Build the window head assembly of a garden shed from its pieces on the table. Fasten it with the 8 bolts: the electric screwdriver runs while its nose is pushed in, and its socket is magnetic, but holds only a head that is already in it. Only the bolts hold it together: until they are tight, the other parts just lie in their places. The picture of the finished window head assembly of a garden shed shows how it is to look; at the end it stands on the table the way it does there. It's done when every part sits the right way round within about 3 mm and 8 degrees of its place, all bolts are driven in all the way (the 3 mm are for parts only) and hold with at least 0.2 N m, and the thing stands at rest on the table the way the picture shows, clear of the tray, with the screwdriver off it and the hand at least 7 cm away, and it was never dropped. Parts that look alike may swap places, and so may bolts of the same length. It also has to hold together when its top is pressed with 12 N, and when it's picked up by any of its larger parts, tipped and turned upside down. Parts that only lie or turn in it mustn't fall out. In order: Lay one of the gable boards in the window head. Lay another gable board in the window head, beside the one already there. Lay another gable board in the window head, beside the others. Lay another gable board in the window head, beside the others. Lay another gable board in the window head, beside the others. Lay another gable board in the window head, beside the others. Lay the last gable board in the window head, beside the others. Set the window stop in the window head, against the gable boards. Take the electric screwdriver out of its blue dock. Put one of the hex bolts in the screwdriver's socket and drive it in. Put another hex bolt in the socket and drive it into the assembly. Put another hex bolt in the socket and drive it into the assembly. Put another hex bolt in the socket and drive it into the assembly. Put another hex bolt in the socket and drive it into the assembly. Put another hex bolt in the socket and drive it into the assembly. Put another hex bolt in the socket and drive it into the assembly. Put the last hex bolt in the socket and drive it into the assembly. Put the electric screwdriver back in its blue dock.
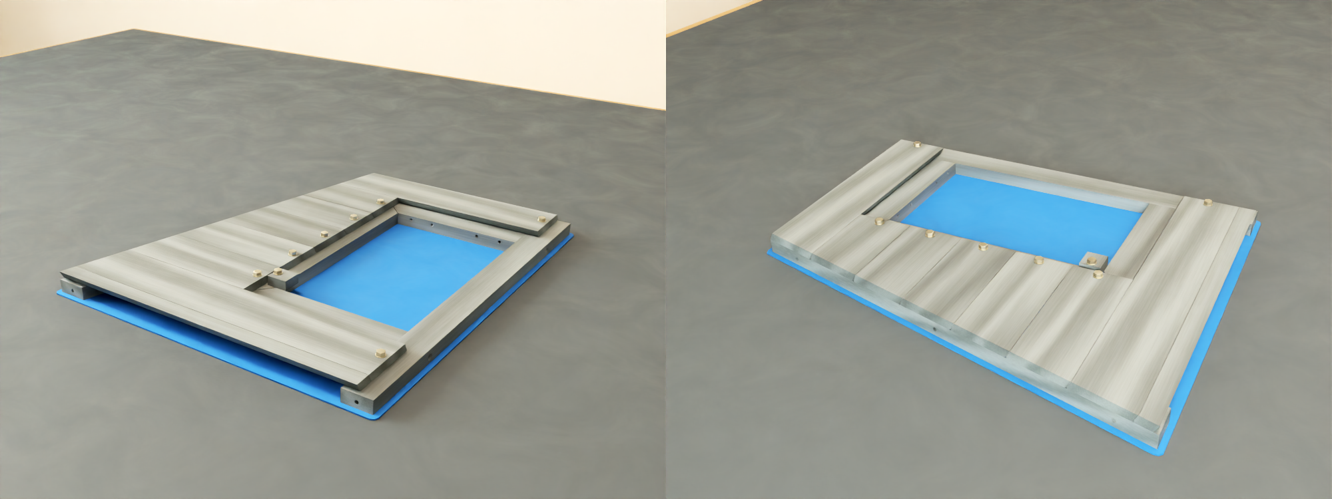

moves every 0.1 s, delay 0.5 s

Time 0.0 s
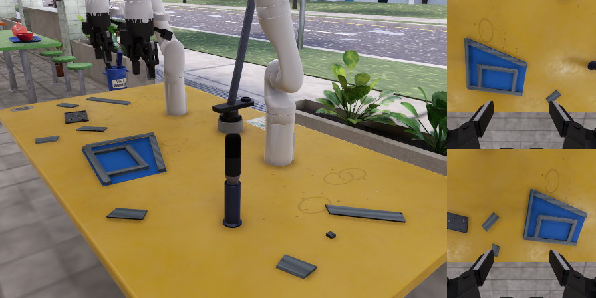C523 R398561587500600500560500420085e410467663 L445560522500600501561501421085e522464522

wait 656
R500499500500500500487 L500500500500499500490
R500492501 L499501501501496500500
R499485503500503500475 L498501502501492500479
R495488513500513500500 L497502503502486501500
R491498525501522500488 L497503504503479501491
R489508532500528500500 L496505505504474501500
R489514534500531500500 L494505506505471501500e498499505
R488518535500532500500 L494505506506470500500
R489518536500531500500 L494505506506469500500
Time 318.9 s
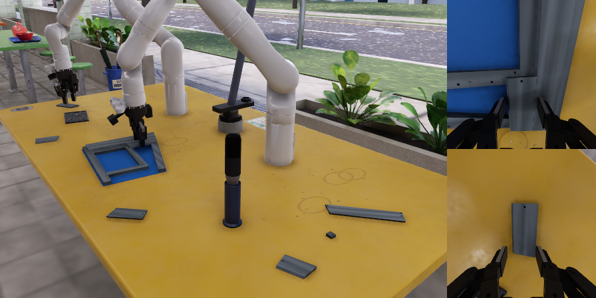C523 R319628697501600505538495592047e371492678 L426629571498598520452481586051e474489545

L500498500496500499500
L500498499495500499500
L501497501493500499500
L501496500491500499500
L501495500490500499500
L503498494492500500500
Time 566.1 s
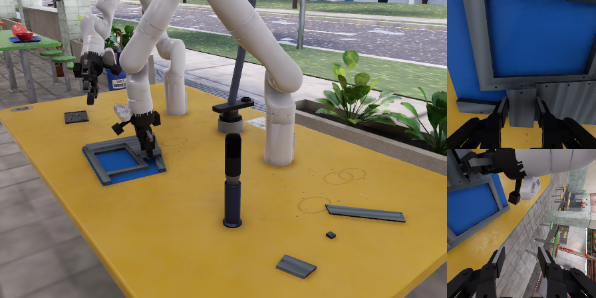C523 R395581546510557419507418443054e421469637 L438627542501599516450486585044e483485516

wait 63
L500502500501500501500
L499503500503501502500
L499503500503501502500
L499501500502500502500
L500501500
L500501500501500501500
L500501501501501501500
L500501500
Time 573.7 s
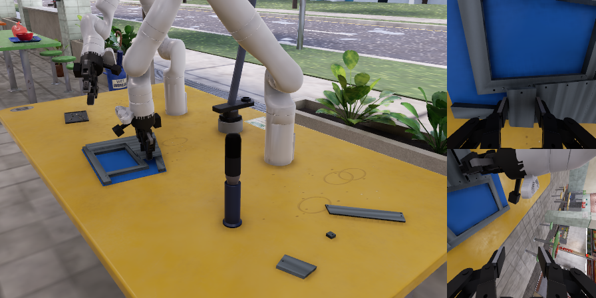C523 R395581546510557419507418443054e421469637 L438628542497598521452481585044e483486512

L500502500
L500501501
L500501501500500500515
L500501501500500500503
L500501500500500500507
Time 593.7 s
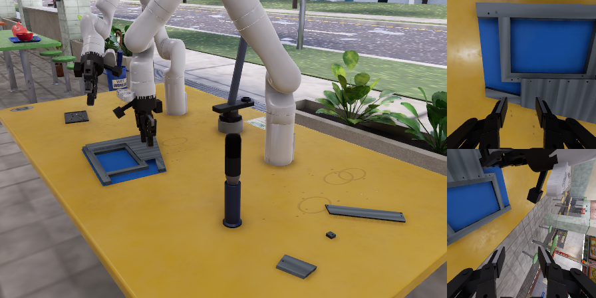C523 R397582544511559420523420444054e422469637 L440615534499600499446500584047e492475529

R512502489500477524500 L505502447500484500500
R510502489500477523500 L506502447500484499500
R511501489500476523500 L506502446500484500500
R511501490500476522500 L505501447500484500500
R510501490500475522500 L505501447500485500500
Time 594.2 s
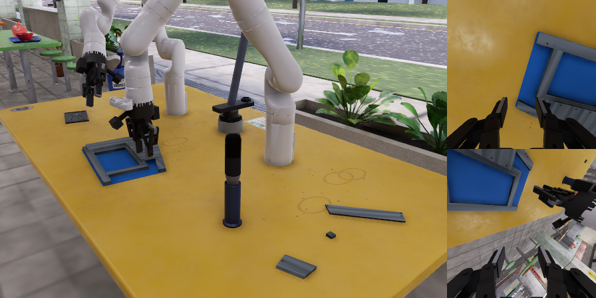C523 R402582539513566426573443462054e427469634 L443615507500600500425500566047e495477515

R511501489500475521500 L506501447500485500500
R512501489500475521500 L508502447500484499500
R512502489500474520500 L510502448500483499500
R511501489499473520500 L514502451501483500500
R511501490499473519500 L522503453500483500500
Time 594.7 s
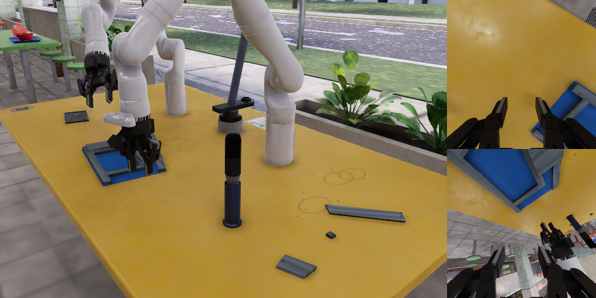C523 R408583533515572433598481502054e430470631 L445615479500600501409500541047e495481503

R512501490499473519500 L529502455500482500500
R512501489499473518500 L534502460500482500500
R511501489499473517500 L540501463500482499500
R510501489498472517500 L544502472500483499500
R512502489498471517500 L547502476500483500500
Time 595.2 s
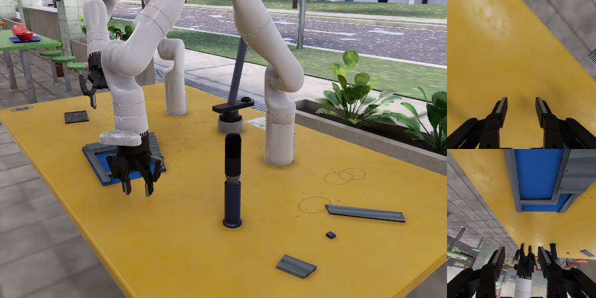C523 R414583527518578440585518549054e432471627 L451616451501600502401500512047e496488491

R511501489499471516500 L548501479500484500500
R510500489498472515500 L549501480500484499500
R509501491498475513500 L549501482500485499500
R509501493499478511500 L550501482500485499500
R507500493499482508500 L549501482500484499500
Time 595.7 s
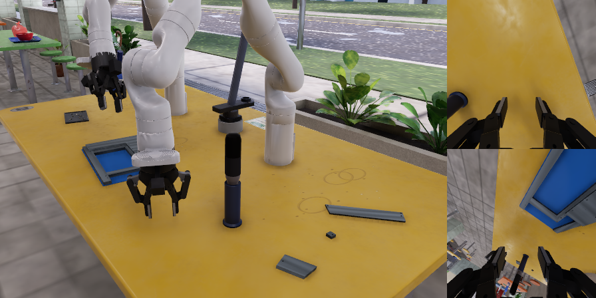C523 R421584521520583448539541582054e432474621 L471617432501600502402502479047e504489482

R506501495499486506500 L549501482500484499500
R503501497499491504500 L550503481500485499500e524503486
R502500498499494502500 L550503480500485499500
R501501499 L549503481500485499500
L549502482500484499500
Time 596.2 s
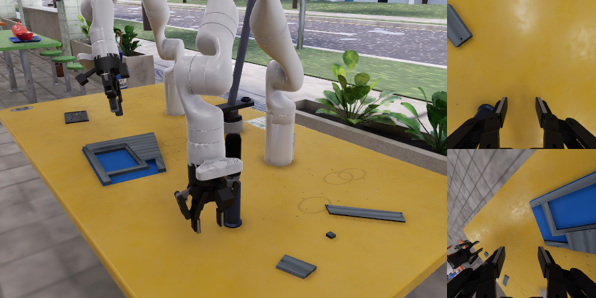C523 R426584516521587456487547587054e432477616 L498618421501600503413503452047e514488477

L548502482500485500500
L543504484500486500500
L533511488500489499500
L521516492500493499500
L510518496
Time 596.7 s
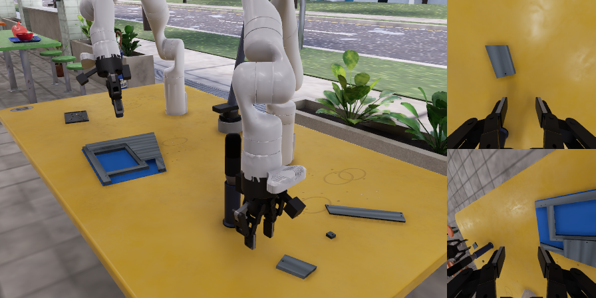C523 R427585515522588458473547584054e431478615 L524619411502600504430504428047e526491469

L505514499
L500507500
hold
hold
L499500500
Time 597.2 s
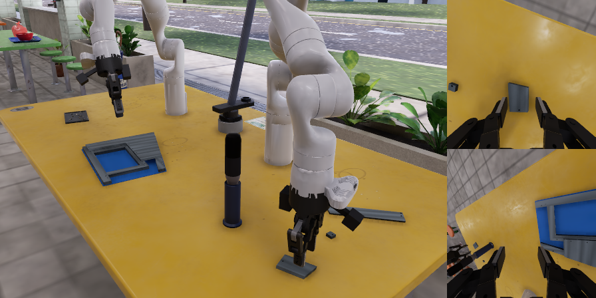C523 R427584515522588458473547584054e431478615 L542624404502600504446505416047e532497462

hold
hold
hold
hold
hold
hold
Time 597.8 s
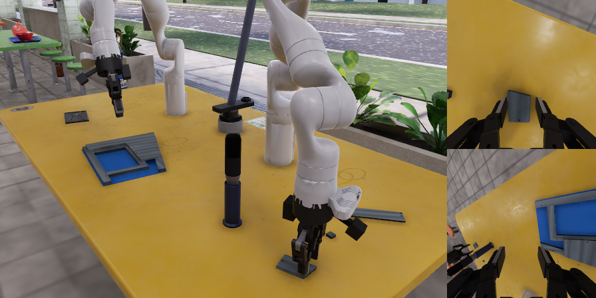C523 R427584515522588458473547584054e431478615 L542627404502600504446505416047e532498461

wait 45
L501504500
L501508499499500499500
L501509500
L499505499
L500503499
L500503500
L500503500
L500502500
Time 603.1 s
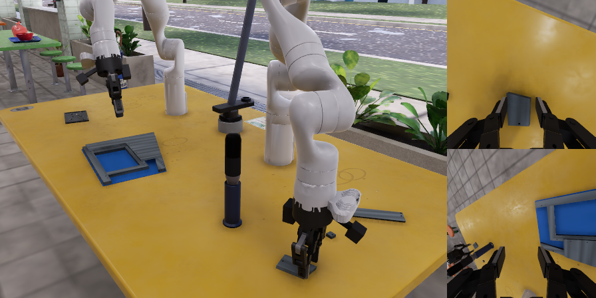C523 R427584515522588458473547584054e431478615 L543630403503600503446505416047e531499460

L500502500
L501502500
L501502501
L501502502
L501502502
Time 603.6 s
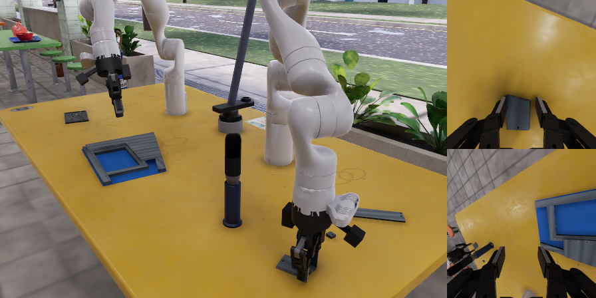C523 R427584515522588458473547584054e431478615 L543631403503600503446505416047e531500460

L501502501
hold
hold
hold
hold
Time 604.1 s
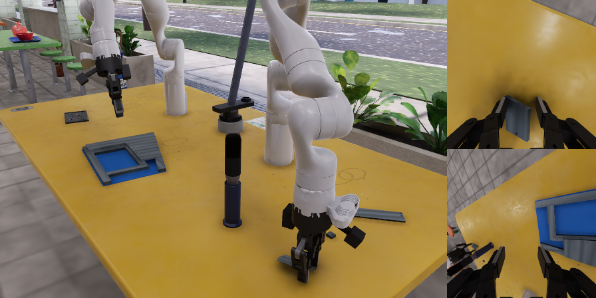C523 R427584515522588458473547584054e431478615 L543632404503600503446505416047e531500460

hold
hold
hold
hold
hold
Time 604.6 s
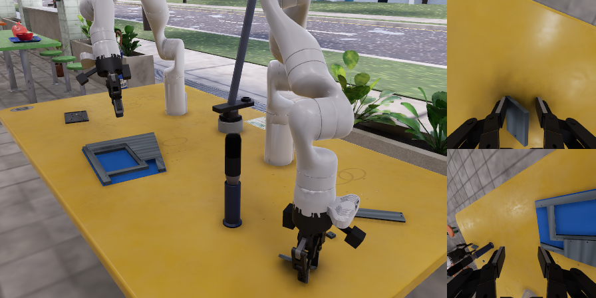C523 R427584515522588458473547584054e431478615 L543632404503600503446505416047e532500460

hold
hold
hold
hold
hold
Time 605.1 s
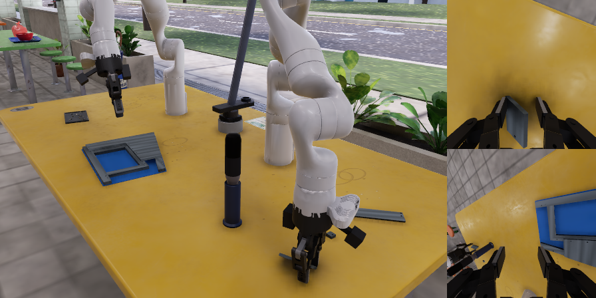C523 R427584515522588458473547584054e431478615 L543632404503600503446505416047e532500460

hold
hold
hold
hold
hold
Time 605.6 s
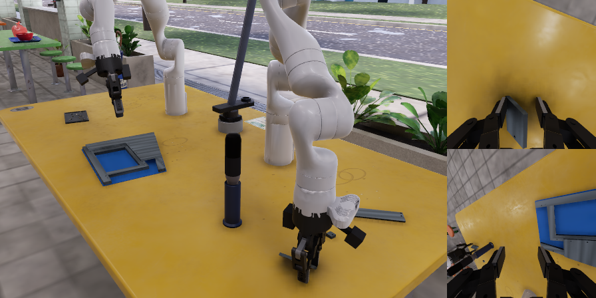C523 R427584515522588458473547584054e431478615 L543632404503600503446505416047e532500460

hold
hold
hold
hold
hold
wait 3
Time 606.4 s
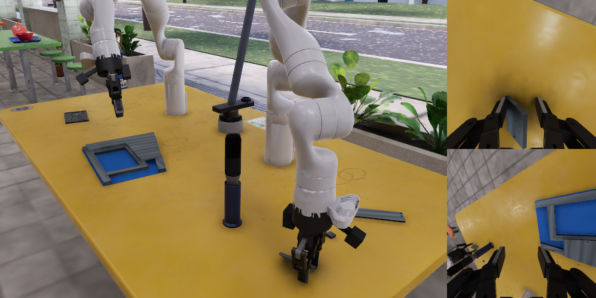C523 R427584515522588458473547584054e431478615 L543632404503600503446505416047e532500460

hold
hold
hold
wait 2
L500502500
L500502501499501500500
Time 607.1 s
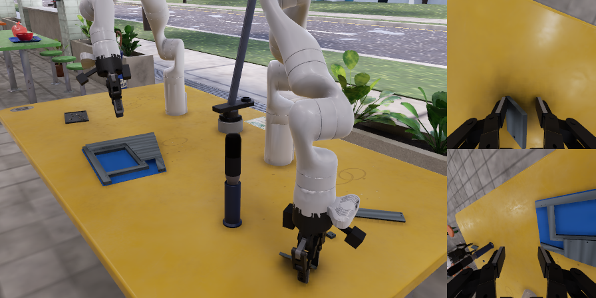C523 R427584515522588458473547584054e431478615 L543632404503600503446505416047e532500460

hold
hold
hold
hold
hold
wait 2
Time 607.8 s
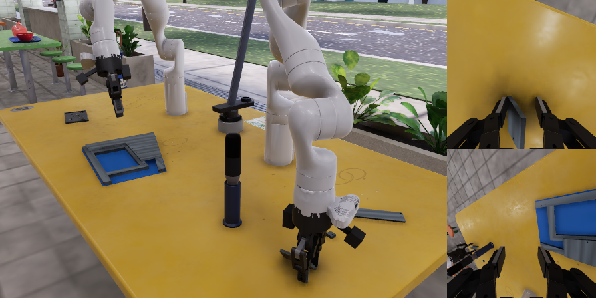C523 R427584515522588458473547584054e431478615 L543632404503600503445504417047e532500460

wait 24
L500500500
L499497499501499499500
L499495498
L498495498
L500498499
L498499498
L499501498
L499502499
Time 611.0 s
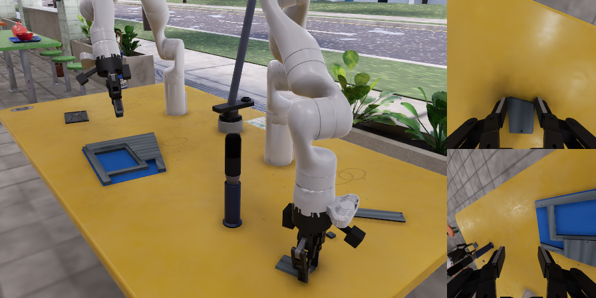C523 R427584515522588458473547584054e431478615 L543631404504600503446505416047e531500460

L500502499
L500502500
L501503501
hold
L501503501
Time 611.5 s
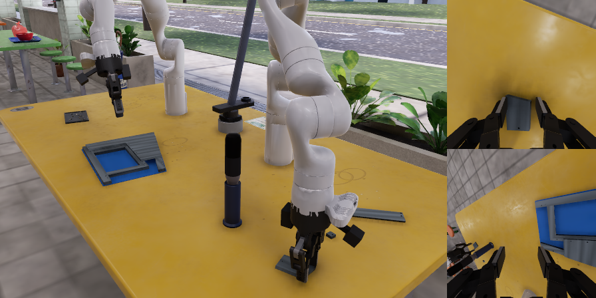C523 R427584515522588458473547584054e431478615 L542631403504600503446505416047e531500460

L501503501
L501503501
hold
hold
hold
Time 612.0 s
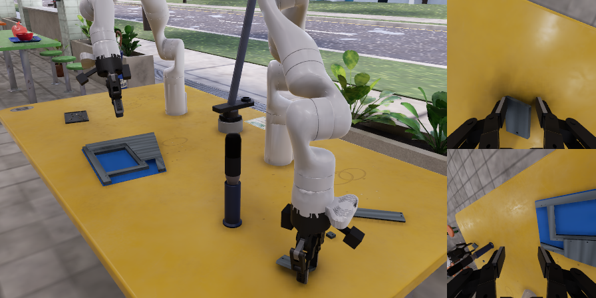C523 R427584515522588458473547584054e431478615 L543632403504600503446505416047e531501459

L500502500
hold
hold
hold
hold
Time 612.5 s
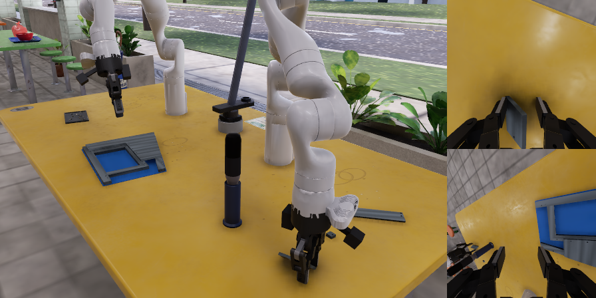C523 R427584515522588458473547584054e431478615 L543632404504600504446505416048e531501459

hold
hold
hold
hold
hold
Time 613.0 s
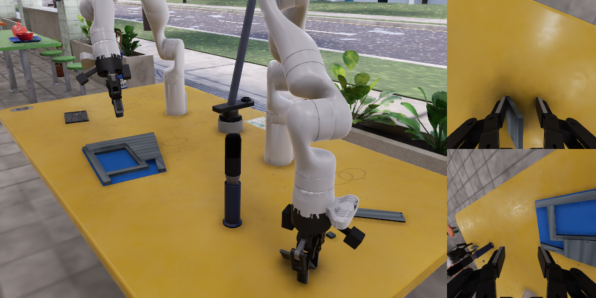C523 R427584515522588458473547584054e431478615 L543632404504600504446505416048e531501459

hold
hold
hold
hold
hold
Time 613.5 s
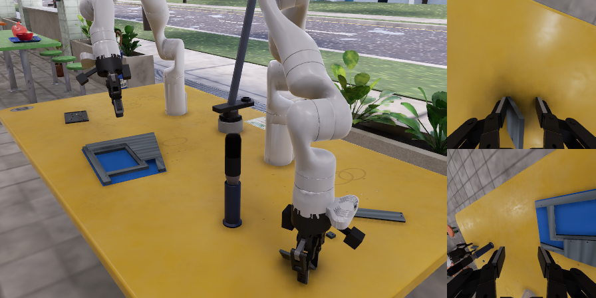C523 R427584515522588458473547584054e431478615 L543632404504600503446505416047e531501459

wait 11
L499501500500500500490
hold
hold
hold
hold
hold
hold
L501502502498500502500
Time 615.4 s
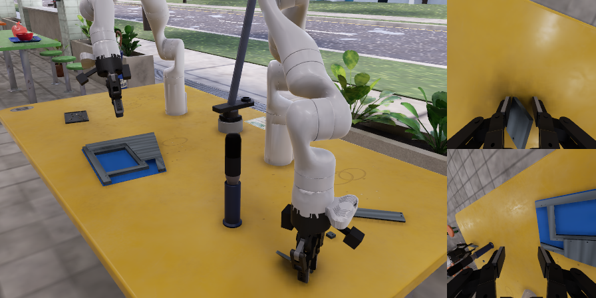C523 R427584515522588458473547584054e431478615 L543632403504600503446505416037e531501459

L501502502496501503500
L501502502
R500500500
L500501501500499500463
hold
hold
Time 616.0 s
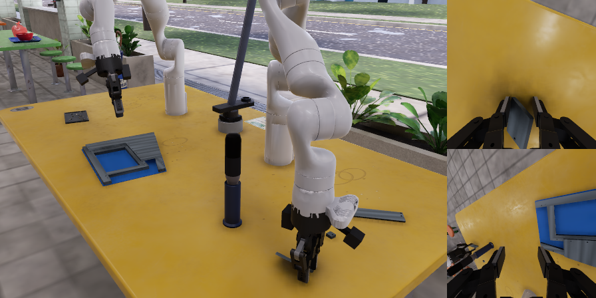C523 R427584515522588458473547584054e431478615 L543632404502600501445502416037e533499460

hold
hold
hold
hold
hold
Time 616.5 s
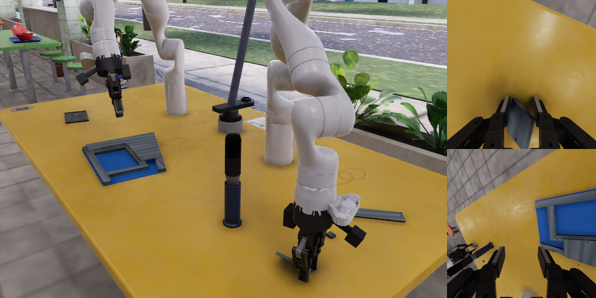C523 R427584515522588458473547584054e431478615 L543632404501600499446500416025e533498461

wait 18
L499500500
L499493500
L496484500
L489472500501499501500
L478470504504497501500
L464477507506495501500
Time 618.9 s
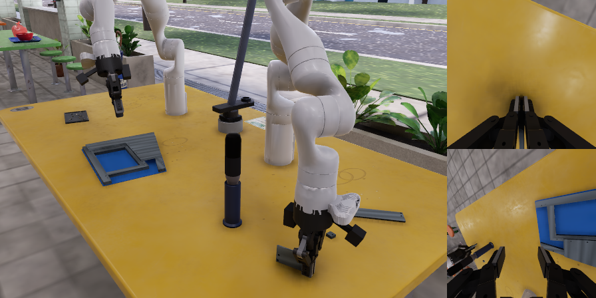C523 R427584515522588458473547584054e431478615 L543632404501600499446500416005e533498461

L454486510507494502500
L449492511508493502500
L449493510509493502500
L448495510509493501500
L448495510508493501500
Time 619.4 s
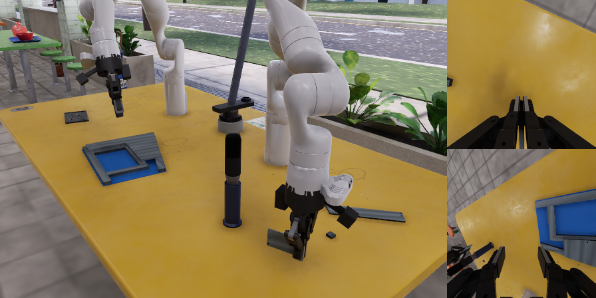C523 R427584515522588458473547584054e431478615 L534620406499600503449503414005e529493466

L447494510508493502500
L448493510508493502500
L448493510509493501500
L448493510509493501500
L449494511509493501500
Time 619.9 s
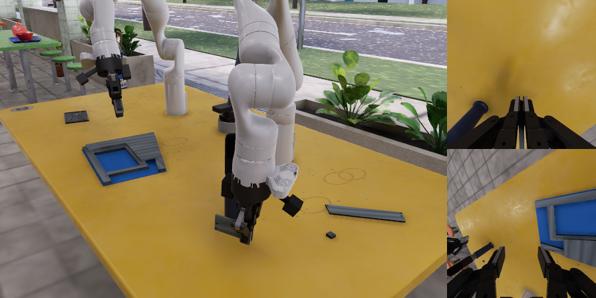C523 R427584515522588458473547584054e431478615 L506616412496598518460515409005e516498466

L450494514509493501500
L451493519509493500500
L453492524510492500500
L457492531510492500500
L464492537510492500500
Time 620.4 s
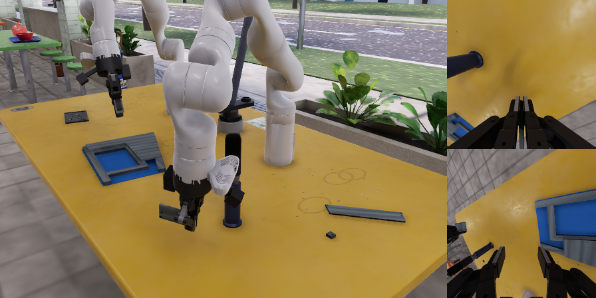C523 R427584515522588458473547584054e431478615 L479612417491594531472528408005e505508463

L470491542510493500500
L477490546510493499500
L483491550510493499500
L488491551510494499500
L491492551509494499500
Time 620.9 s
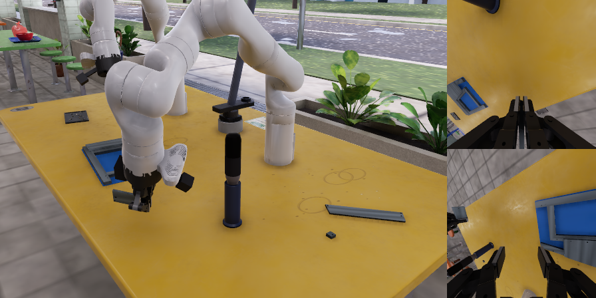C523 R427584515522588458473547584054e431478615 L455608432486588546485544411005e497514464

L492492552509494498500
L492491552509495498500
L492492551509495498500
L492492551509495498500
L492492551509495498500
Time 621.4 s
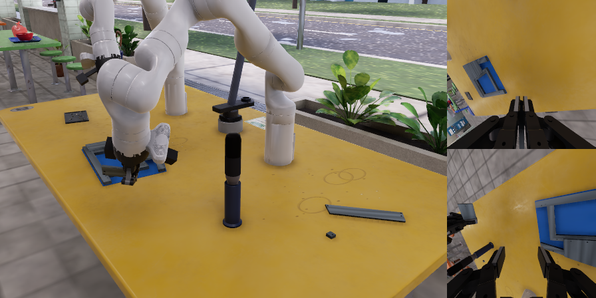C523 R427584515522588458473547584054e431478615 L447603459482579559497560420005e494504474

L492491552510495497500
L491492550509495497500
L492493545508496498500
L493494539507497498500
L494495531506498498500
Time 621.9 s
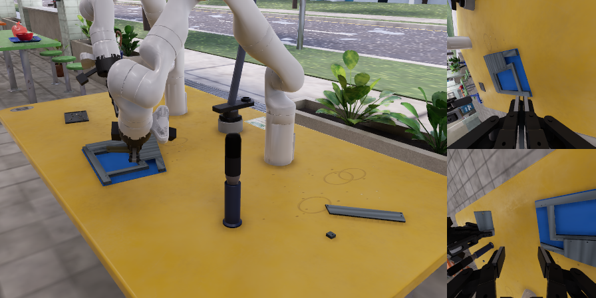C523 R427584515522588458473547584054e431478615 L442599487478569569507572431005e493495484

L495496524505498499500
L498498515
L499498510502499500500
hold
hold
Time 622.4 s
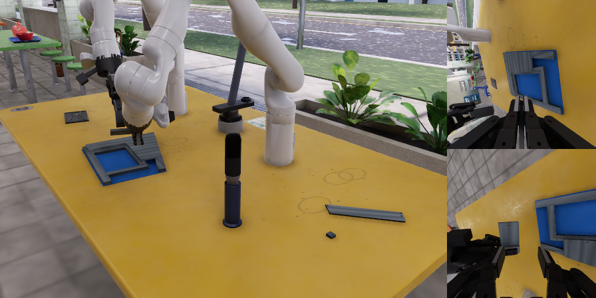C523 R427584515522588458473547584054e431478615 L438596510476560577516580442005e491491491

hold
hold
hold
hold
hold
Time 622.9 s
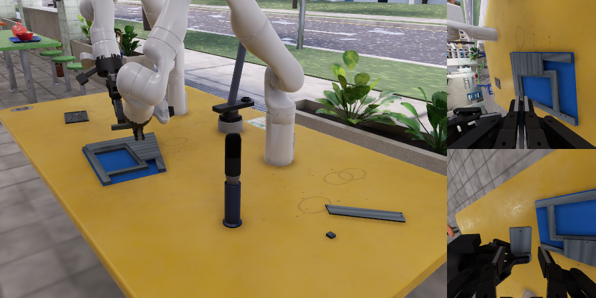C523 R427584515522588458473547584054e431478615 L438595514475557578517582445005e491490492

hold
hold
hold
L499500500
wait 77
R500501499
R500505497500500501500
R501510494500499501500
R501515491
R500514490500499500500
R500511493
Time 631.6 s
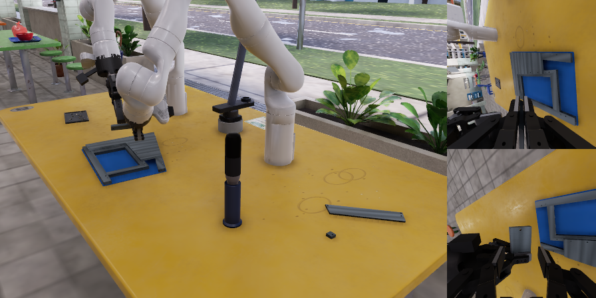C523 R427584515522588458473547584054e431478615 L437595514475557578517582445005e491490492

R500505496
R500503498
R500503499
R500502499
R500502499
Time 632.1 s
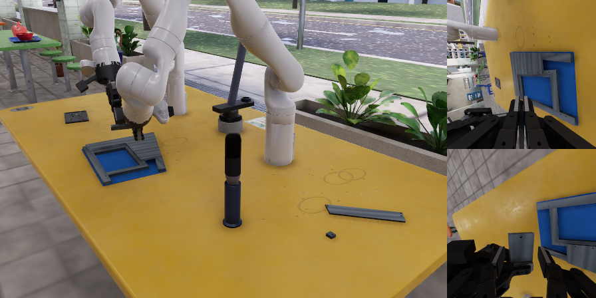C523 R427591511522588459472546584054e430482610 L437595514475557578517582445005e491490492

R500502498
hold
hold
R500500500500499501496
hold
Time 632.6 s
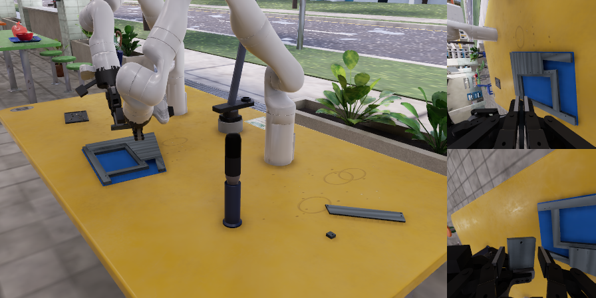C523 R427592510522588458472547584054e430483609 L437595514475557578517582445005e491490492

R500500500500500500500
R500500500500500500497
hold
hold
R500500500500500500491
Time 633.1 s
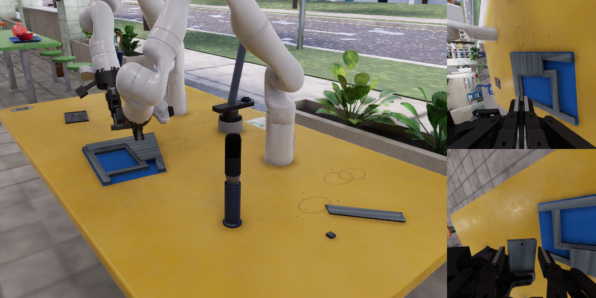C523 R427592509521588458471546584053e430484608 L437595514475557578517582445005e491490492

hold
hold
hold
R500500500500500500493
R500500500500500500504
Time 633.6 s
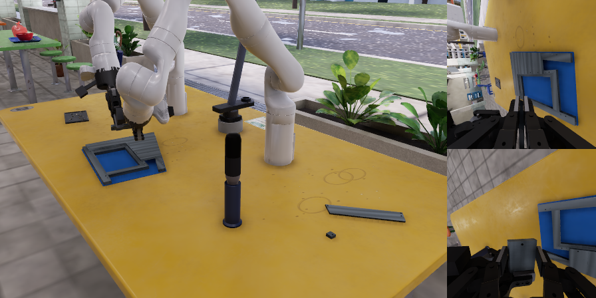C523 R427593510521588459471546584044e430484608 L437595514475557578517582445005e491490492

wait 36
L500500500500500500514
L500500500500500500504
hold
hold
hold
hold
hold
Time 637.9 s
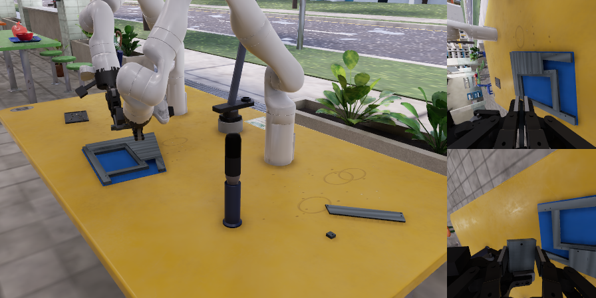C523 R427592509521588459471546584043e430484608 L437595514475557578517582445020e491490492

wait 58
L500500500500500500510
hold
hold
hold
hold
hold
L501499499
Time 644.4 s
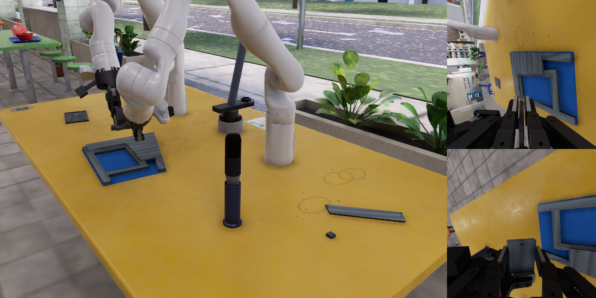C523 R427593510521588459471546584043e430484608 L437595514475557578517582445021e491490492

L502496495
L504492488
L508486479
L516483474499501500500
L527485473496501500500
R501501501 L537491477494502500509
R502504503502500501500 L544499485492502501500
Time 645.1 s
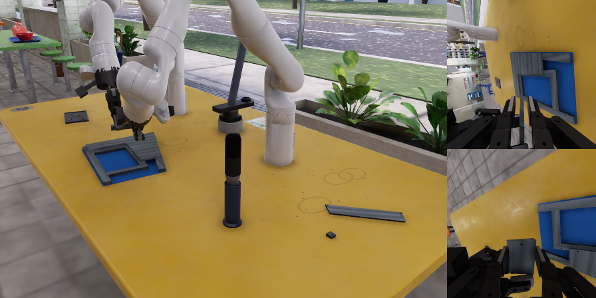C523 R427593510521588459471546584043e430484608 L438593512475557578517582445020e492490491

R505509507505499502500 L548507493490503501518
R509515511508497504500 L550511498490504501500
R511521516511496506500 L550511499490504500508
R514526520515496507500 L550512499489504500500
R516530524518495509500 L550512499489504500500e526483515
